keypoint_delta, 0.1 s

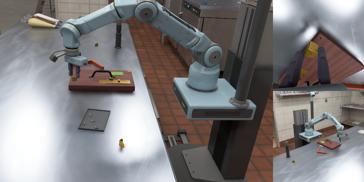R -262 500 1200, -2 100 -5, -84 1 54, 30. Base. Camera 586, 3 43 90, 100 -7 0

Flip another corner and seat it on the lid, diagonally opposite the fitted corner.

R478508499498500510513499510
